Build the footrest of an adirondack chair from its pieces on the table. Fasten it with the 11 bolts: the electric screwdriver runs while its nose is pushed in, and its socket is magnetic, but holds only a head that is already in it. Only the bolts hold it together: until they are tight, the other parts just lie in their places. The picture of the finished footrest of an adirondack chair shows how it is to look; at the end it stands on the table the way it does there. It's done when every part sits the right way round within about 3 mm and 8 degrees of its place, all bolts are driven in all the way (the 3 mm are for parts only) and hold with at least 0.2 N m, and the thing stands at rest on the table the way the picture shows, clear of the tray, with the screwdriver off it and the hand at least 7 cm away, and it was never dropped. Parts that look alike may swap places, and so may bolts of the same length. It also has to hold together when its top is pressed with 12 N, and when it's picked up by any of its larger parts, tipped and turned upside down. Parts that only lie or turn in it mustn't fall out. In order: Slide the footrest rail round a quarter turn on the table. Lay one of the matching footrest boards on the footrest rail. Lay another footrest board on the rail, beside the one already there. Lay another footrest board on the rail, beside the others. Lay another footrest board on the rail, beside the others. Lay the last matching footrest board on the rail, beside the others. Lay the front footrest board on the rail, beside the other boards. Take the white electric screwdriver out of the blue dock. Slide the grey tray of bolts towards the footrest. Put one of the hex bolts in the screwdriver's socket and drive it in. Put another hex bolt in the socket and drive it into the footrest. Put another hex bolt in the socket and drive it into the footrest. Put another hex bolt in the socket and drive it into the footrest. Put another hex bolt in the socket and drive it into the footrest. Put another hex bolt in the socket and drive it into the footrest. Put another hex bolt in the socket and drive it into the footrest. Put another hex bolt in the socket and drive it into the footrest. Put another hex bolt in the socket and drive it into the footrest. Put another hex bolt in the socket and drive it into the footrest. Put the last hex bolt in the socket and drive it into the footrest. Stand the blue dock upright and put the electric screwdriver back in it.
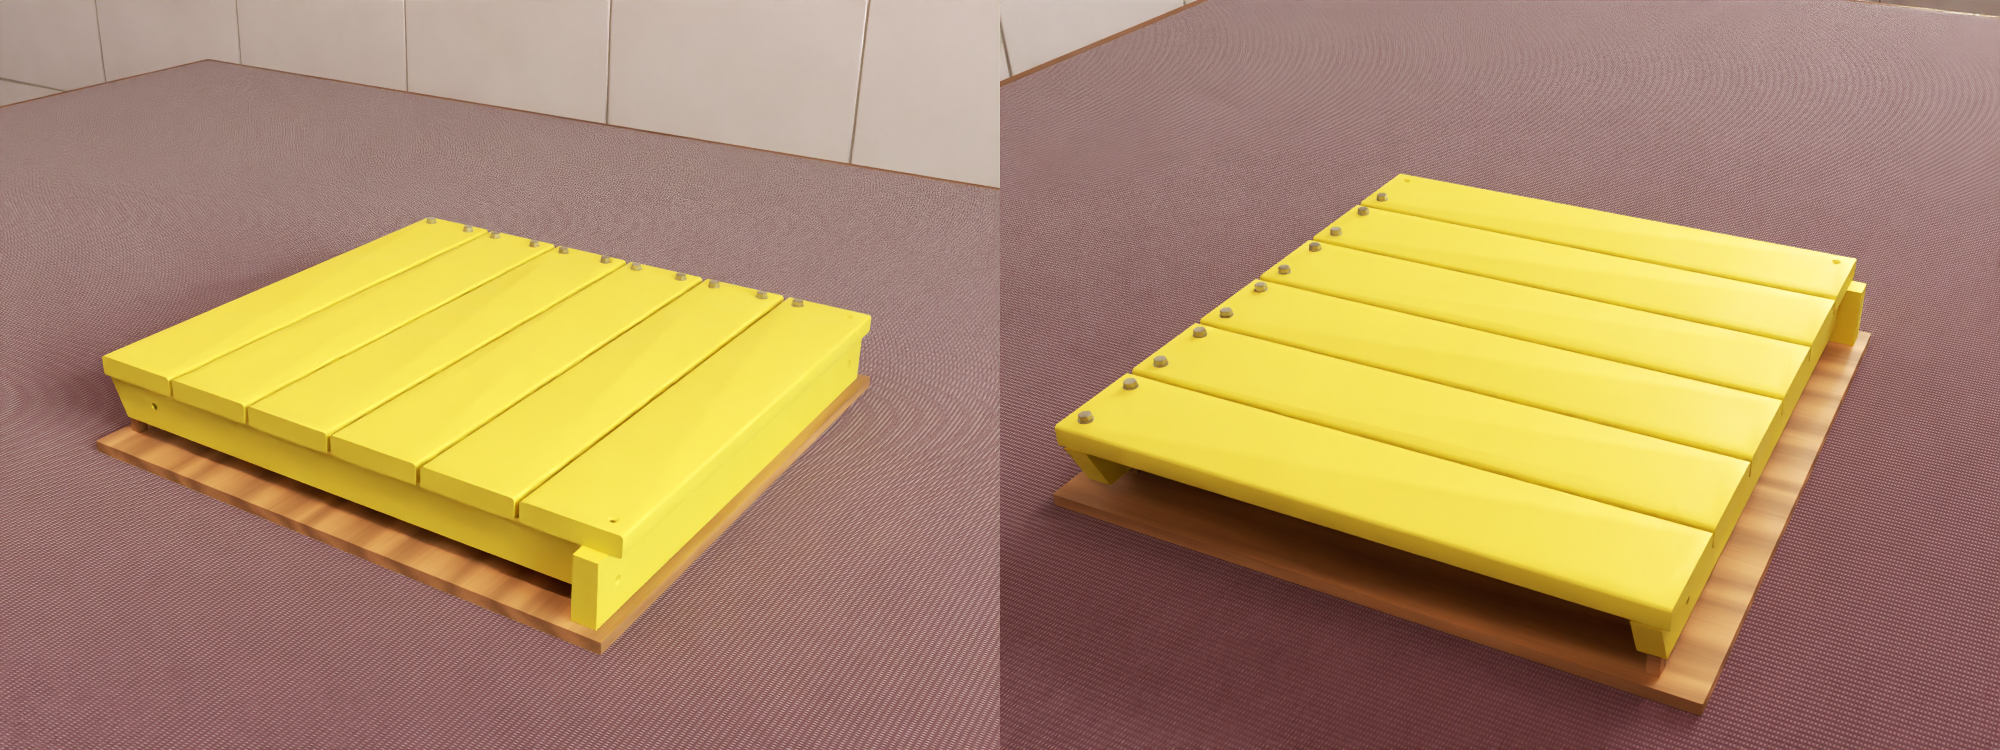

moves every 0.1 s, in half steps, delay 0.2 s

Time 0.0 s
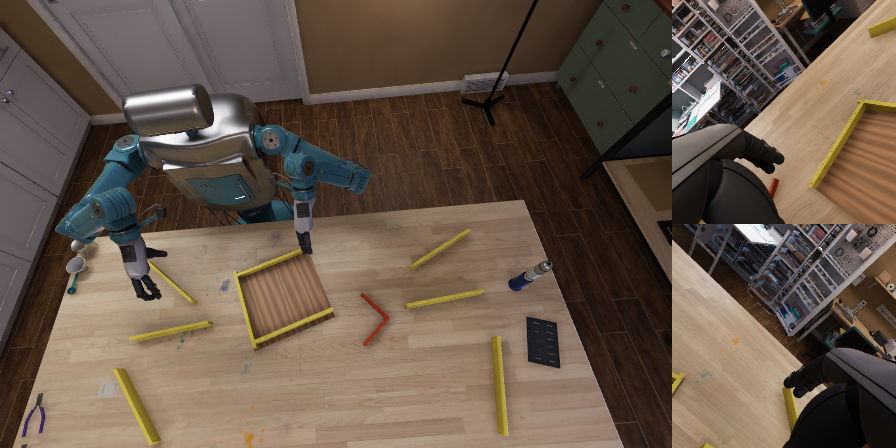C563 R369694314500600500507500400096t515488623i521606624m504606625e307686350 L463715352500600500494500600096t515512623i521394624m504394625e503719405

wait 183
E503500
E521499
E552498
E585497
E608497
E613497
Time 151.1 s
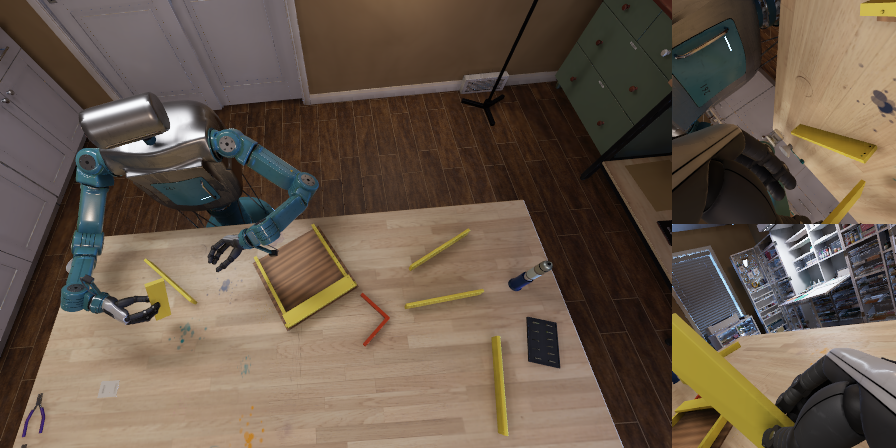C563 R339741307581535546549501413005t515537624i520558625m504558625e256753366 L384734335432527432563474427027t515474624i521432625m504432625e452743407

R506482519515492469500 L434488489506512525500
R504484518513492469500 L436494484503510520500e457520466
R503486516513490469500 L440496479501506515500
R504488514512492472500 L451500476501504509500
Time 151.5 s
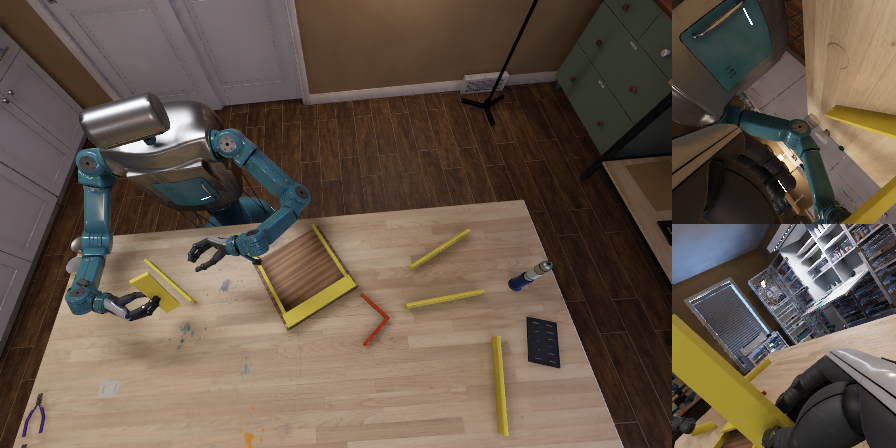C563 R340736311584511553554498416005t515537624i520558625m504558625e260758369 L369730334422515439560490421027t515474624i521432625m504432625e443749400

R505490510510494478500 L462504476
R504492508507496486500 L472506482
R502494505505496491500 L482502490
R502496505502498494500 L491502495
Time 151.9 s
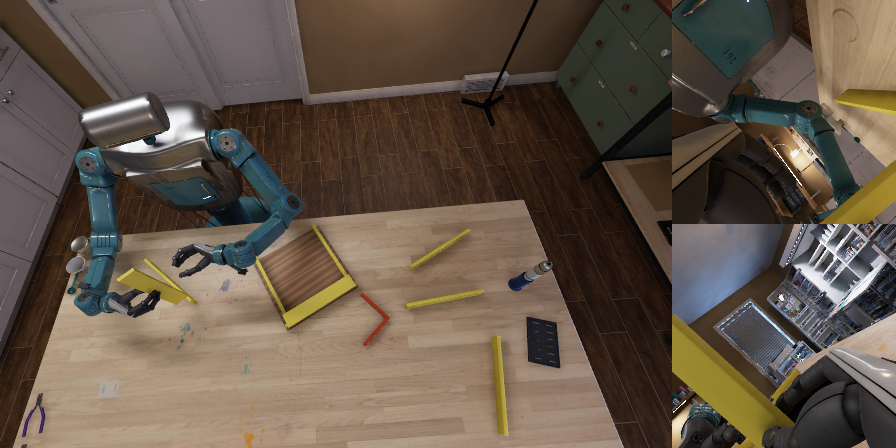C563 R340733314581490558558494418005t515537624i520558625m504558625e264761371 L359730329420511442558494419027t515474624i521432625m504432625e436750395

hold
R500500500
hold
hold
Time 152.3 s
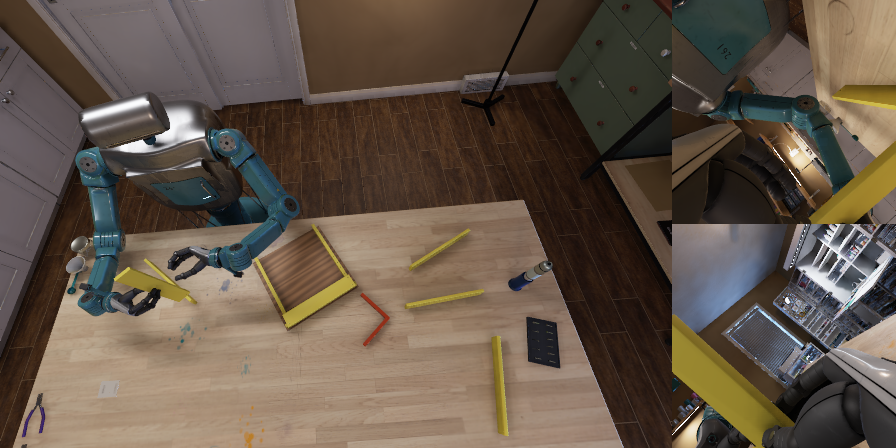C563 R341732315580488559558494419005t515537624i520558625m504558625e265762372 L358731328420511441558494419027t515474624i521432625m504432625e435750394

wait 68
L498500499
L493502495
L486504491499500502500
L477504486
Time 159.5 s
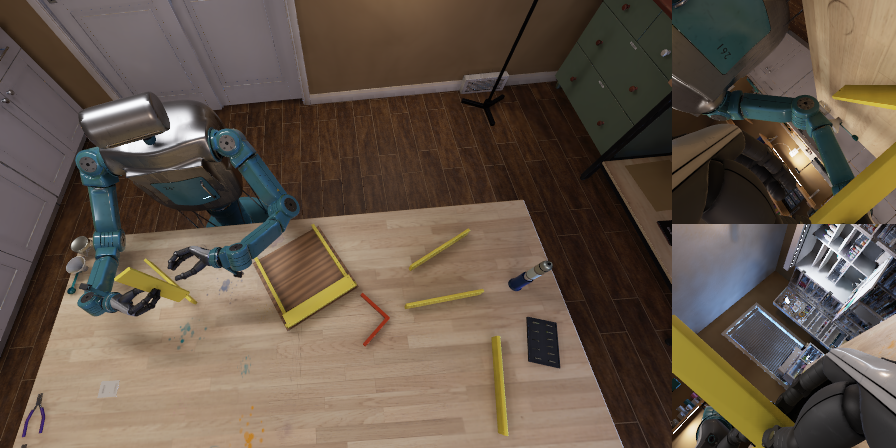C563 R340732315580488559558494419005t515537624i520558625m504558625e265762372 L357731328420512441558494419027t515474624i521432625m504432625e435750394

L471504481499500502500
L466504475
L468504476
L471502479
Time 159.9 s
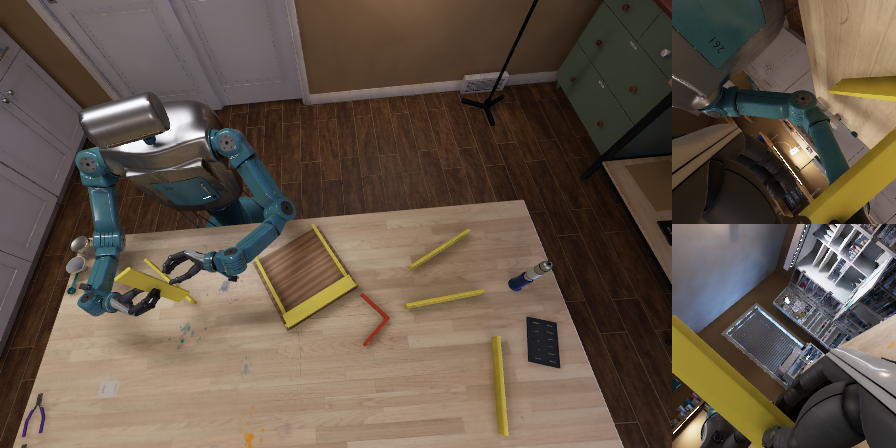C563 R340732315580488559558494419005t515537624i520558625m504558625e265762372 L351732324420510441558494419027t515474624i521432625m504432625e430751390

L480502484e488494487
L486502491
L493502495
hold
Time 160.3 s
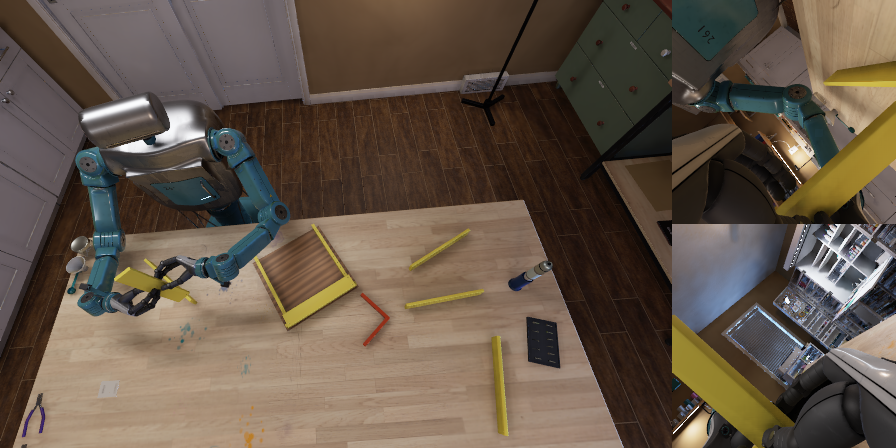C563 R340732315580488559558494419005t515537624i520558625m504558625e265762372 L347732320420510441558494419027t515474624i521432625m504432625e427750387

hold
Lt500497500i500502500m500502500
Lt500495500i500505500m500505500
Lt500495500
Lt500495500i500505500m500505500
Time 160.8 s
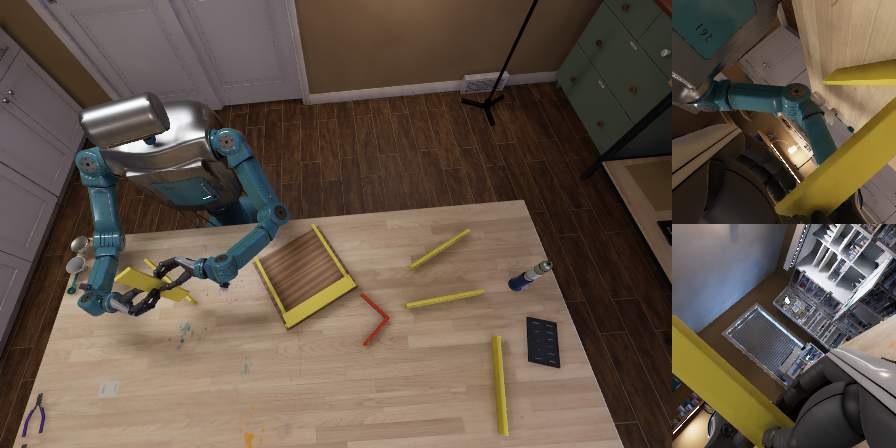C563 R340732315580488559558494419005t515537624i520558625m504558625e265762372 L346732320420510441559494419023t515472624i521434625m504434625e426750387

Lt500496500i500505500m500505500
Lt500496500i500505500m500505500
Lt500498500i500505500m500505500
Lt500501500i500505500m500505500
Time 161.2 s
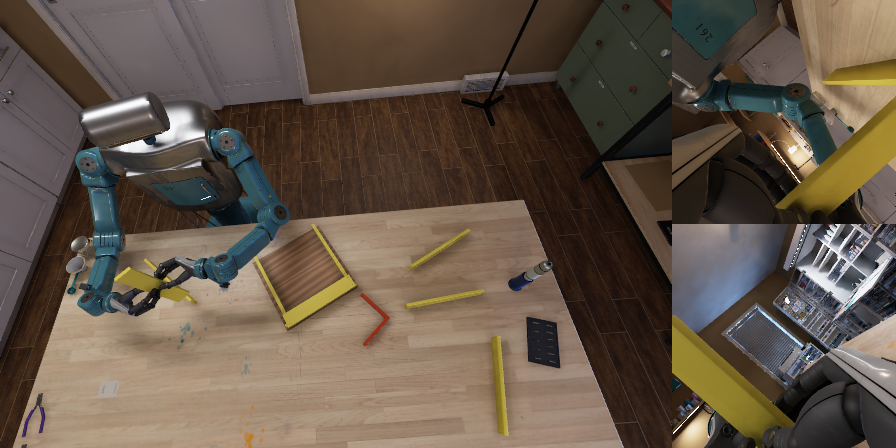C563 R340732315580488559558494419005t515537624i520558625m504558625e265762372 L346732320420510441559494419012t516467625i521440625m504440625e426750387

Li500505500m500505500
Li500506500m500501500
Lt500497499i500501499
Lt500490498i500504498m500502499
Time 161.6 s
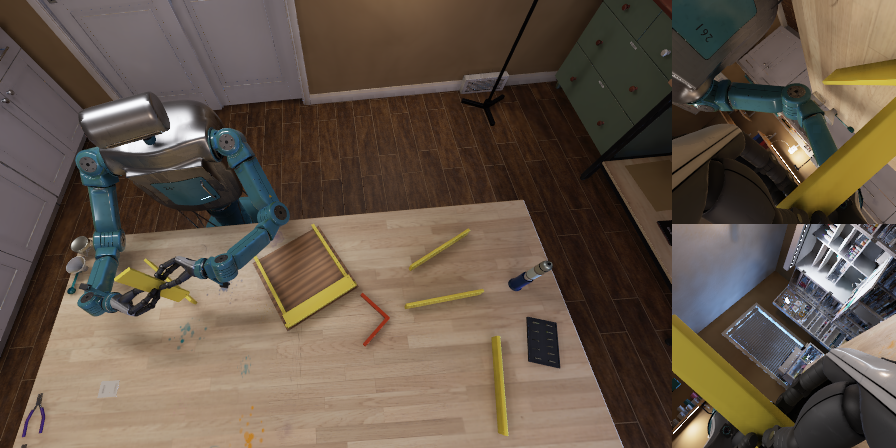C563 R340732315580488558558494419005t515537624i520558625m504558625e265762372 L346732320420510441558494419009t516469625i521445626m504445626e426750387

Lt501483495i499508496m500505498
Lt502481493i499512495m500507497
hold
Lt502482494i499513495m501507497
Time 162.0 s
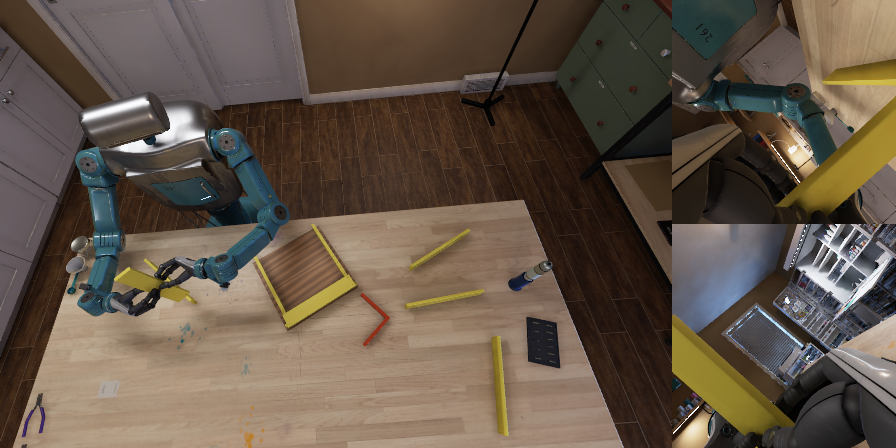C563 R340732315580488559558494419005t515537624i520558625m504558625e265762372 L346732320420510441559494419006t515465624i521445625m504445625e426750387

hold
Li499512495
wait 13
Rt502515495i500490497m500496499
Rt501506499i500496499m500498500
Rt500499500i500501500m500501500
Rt500499500
Rt500499499i500502499m500502499
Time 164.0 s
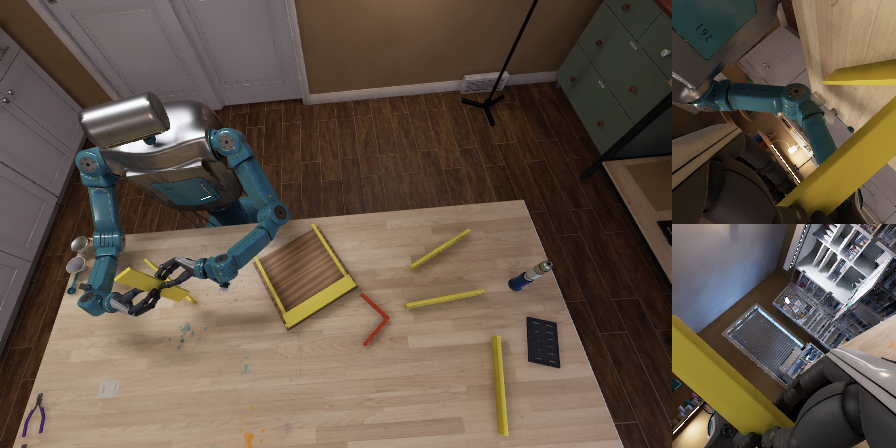C563 R340732315580488558558494419007t515536625i520558626m504559626e265762372 L346732320420510441558494419005t515466624i521446625m504445625e426750387

Rt500498500i500502500m500503500
Rt500494500i500505500m500505500
Rt501489500i500510500m500510500
Rt501488500i501511500m500511500
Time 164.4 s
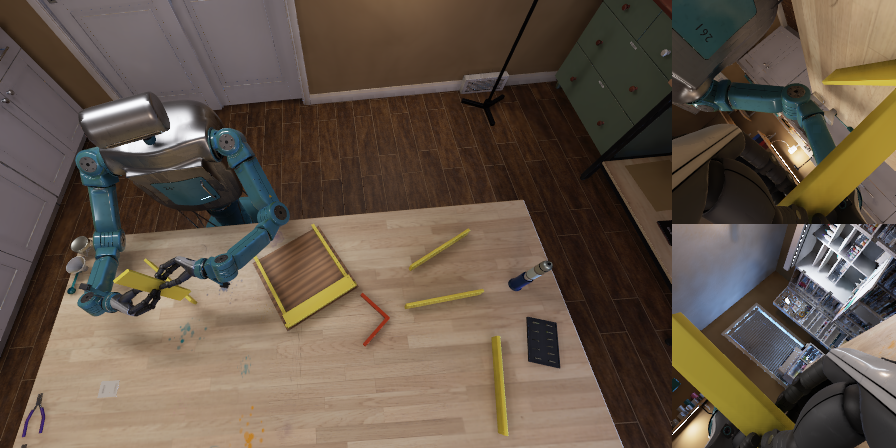C563 R340732315580488559558493419014t514533625i520562625m504562625e265762372 L346733320420510441559494419005t516466624i521446625m504445625e426750387

Rm500507500
hold
hold
Rm501500500
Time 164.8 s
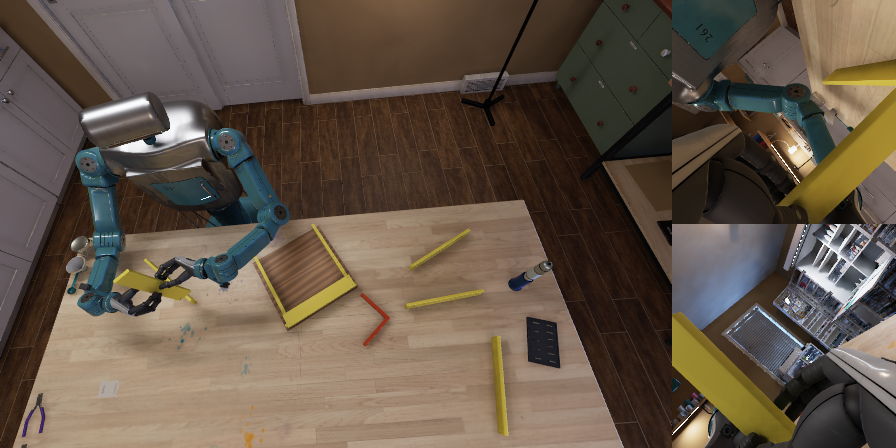C563 R340732315580488559558493419036t515521625i521572625m503572625e265762372 L346732320420510441558494419005t516466624i521446625m504445625e426750387

R495502496
R488502492
R477502486
R467502480
R452506481497500503500
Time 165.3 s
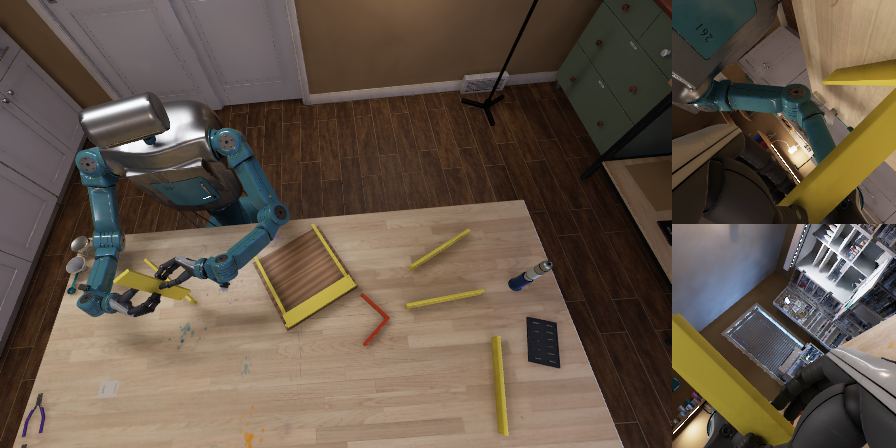C563 R338733313580488558558493419036t515521625i521573625m504572625e264761371 L346732320420510441558494419005t516466624i521446625m504445625e426750387

R440510485493500508500
R427512498488500515500 L506500500499498497500
R418512511485498518500e436486507 L515502501498496495500
R411516524483498524500 L528504504500494489500
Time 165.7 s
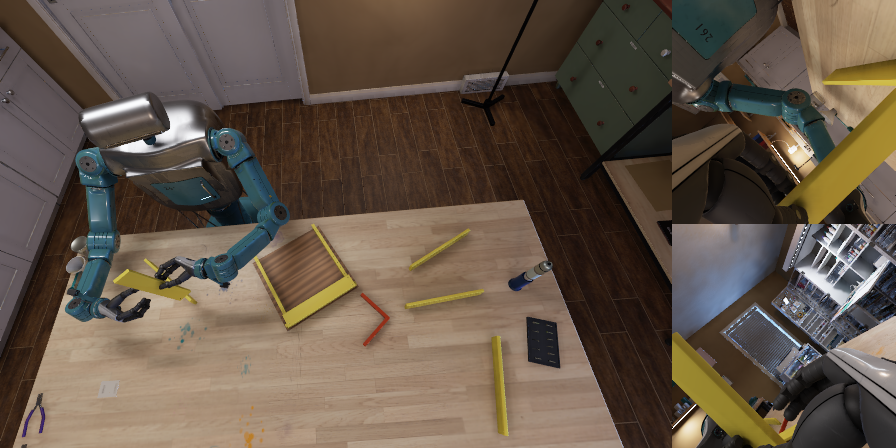C563 R328734310581493559558493419036t515521625i521573625m504572625e258758370 L347732320420510441559494419005t516466624i521445625m504445625e427750387

R408516533480498527500 L542508506500492483500
R404518538477498530500 L557512507497488478500
R401518541477498530500 L567516509497484473500m500507496
R403518542477498530500 L573516509498484470500e559468531
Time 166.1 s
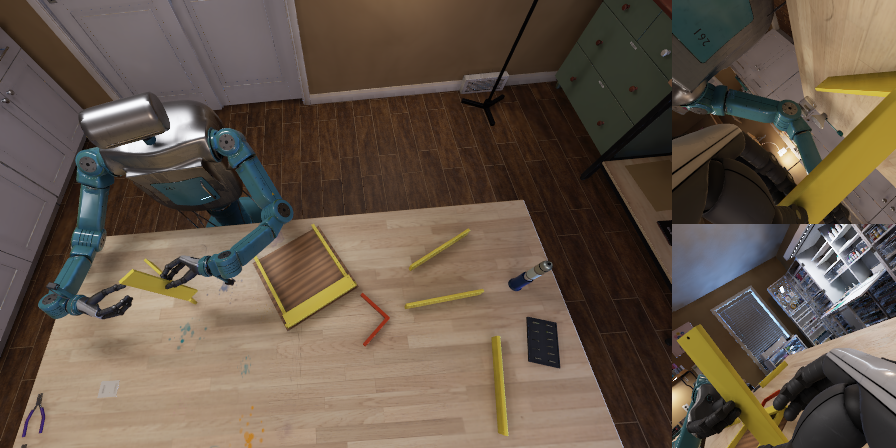C563 R309739316580515559560493420036t515521625i521573625m504572625e242756375 L354734321424517437562488422005t516466624i521445625m504445625e434748390

R404518543477496530500 L579516511499484468500
R404518543477496530500 L581516510499482468500t501482493
R406518543477498530500 L581518510499482468500
R408518544477498528500 L580514509499482468500
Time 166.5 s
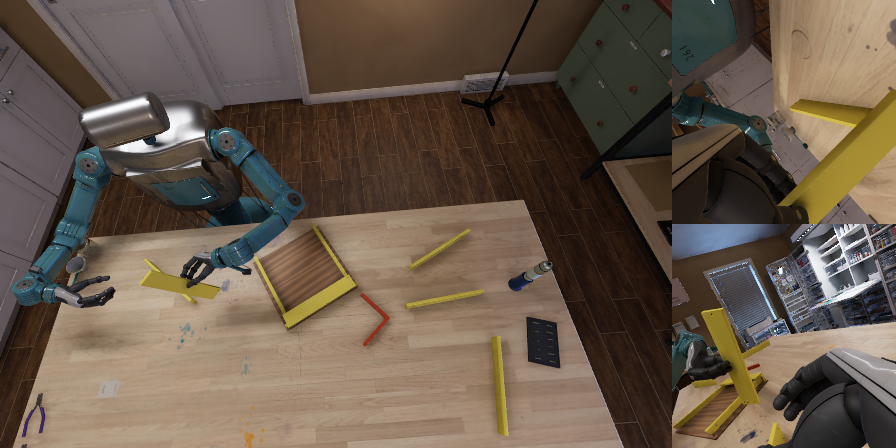C563 R286744325571545554563493423036t515521625i521573625m504572625e227751384 L372739323440533427567470432005t516466624i521445625m504446625e445741397

R413516543477496528500 L579514511499482468500
R424514535481496525500 L578516508499482468500t500482494m500506497
R438512527484498520500 L578518506499482468500
R455508518491498514500 L578518506499482468500
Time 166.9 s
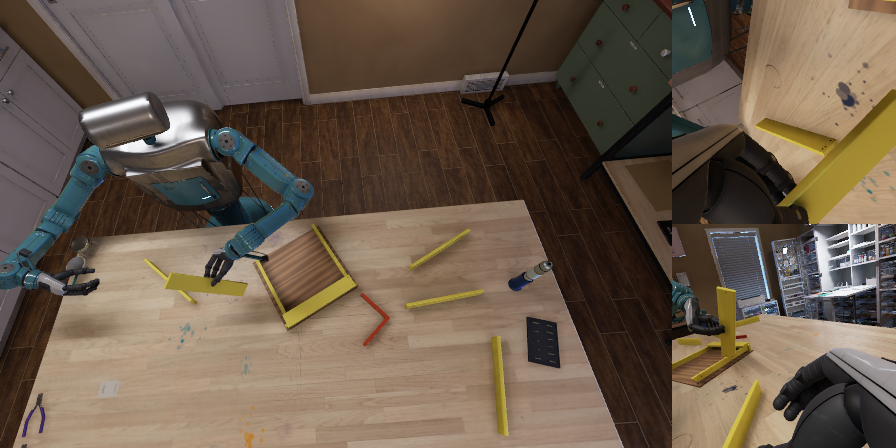C563 R269748333561564546565493424036t515521625i521573625m504572625e215746395 L388742324457543421567456440005t516466624i521445625m504446625e454735404

R472502513495500509500 L578518508499482468500
R487500506496500505500 L576520508499482468500
L575520505499482468500
L575518505499482466500
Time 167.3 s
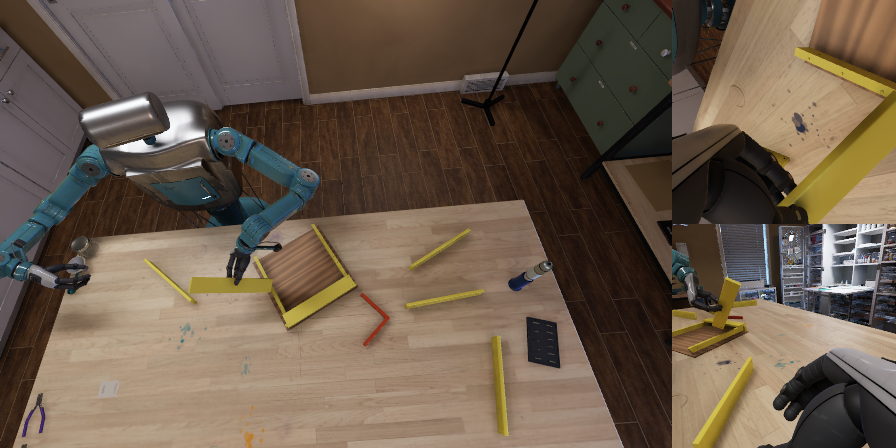C563 R260750337555573542566494425036t515521625i521573625m504572625e212744399 L405746326479549416562440449005t516466624i521446625m503446625e459731411

L576518508499482466500
L577520510499482468500
L577522510499482468500
L578520506499482468500
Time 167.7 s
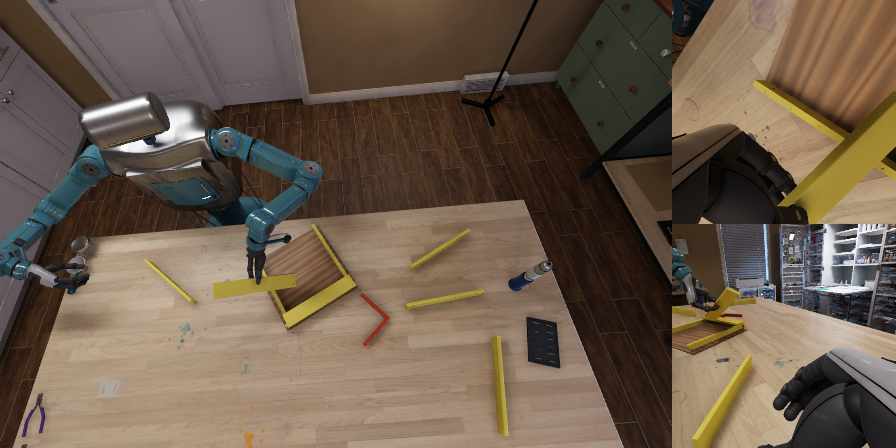C563 R260750336554573542566494425036t515521625i521573625m504572625e212744399 L422751327502551414551426457005t516466624i521446625m503446625e462727416

L578520506499482468500
L578520508499482468500
L577522510499482468500
L569524507498484470500
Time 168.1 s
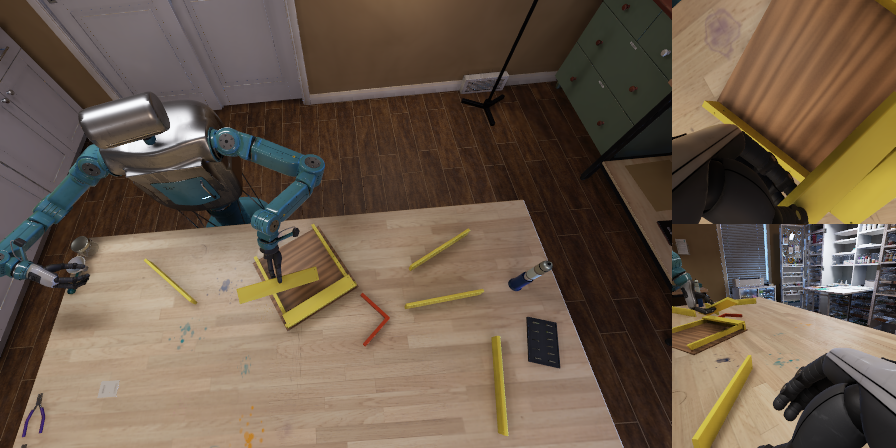C563 R260750336554573542566494425036t515521625i521573625m504572625e212744399 L442756329527546415536414464005t516466624i521446625m503446625e464726420

L561528507499486474500
L547536504499488478500
L537544504499490485500
L520544503499496491500
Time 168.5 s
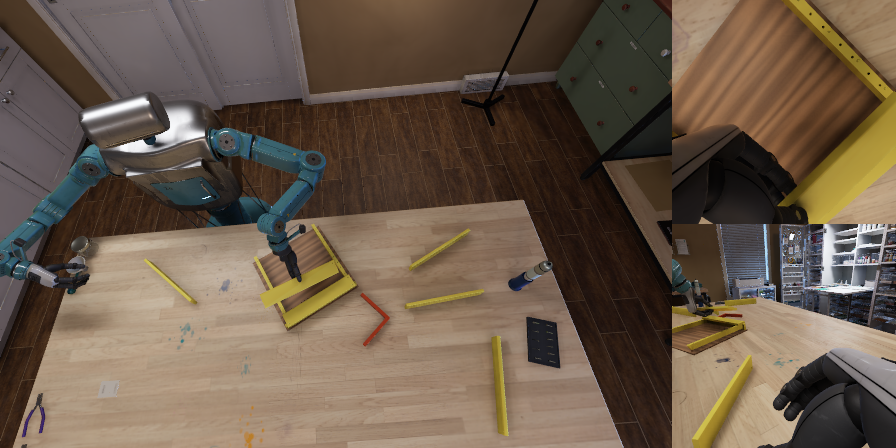C563 R260750336554573542566494425036t515521625i521573625m504572625e212744399 L456762330544538419522408468005t516466624i521446625m503446625e464726423

L512540502499498496500
L506530502
L500520500
L498508499t500482493
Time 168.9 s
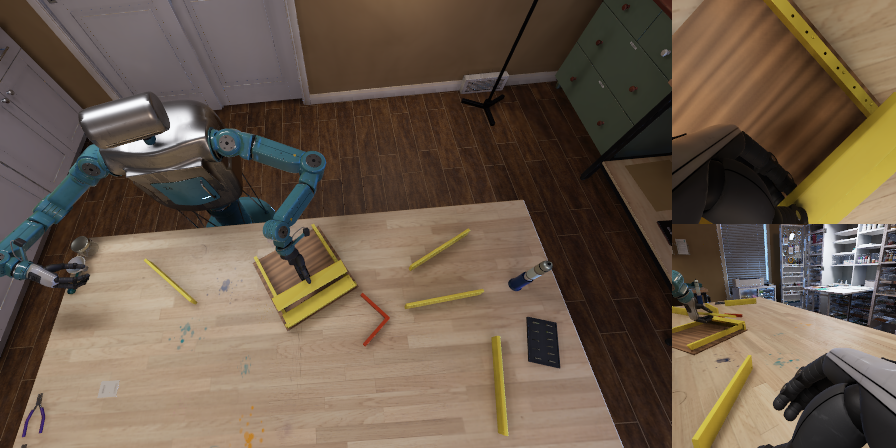C563 R260750336554573542566494425036t515521625i521573625m504572625e212744399 L459770331548536420519407469005t515466624i521446625m503446625e464728424

hold
L500500500
Lt500482494
hold
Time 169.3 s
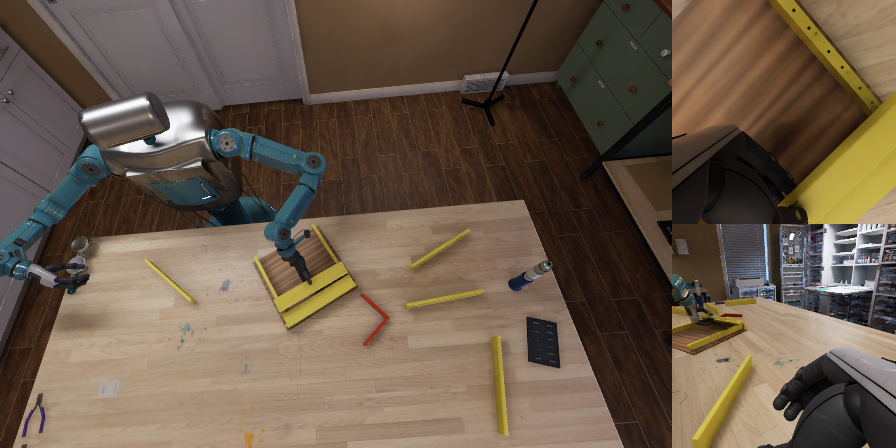C563 R260750336554573542566494425036t515521625i521573625m504572625e212744399 L459771330548536420519407469005t515466624i521445625m503446625e464729424

hold
hold
hold
hold
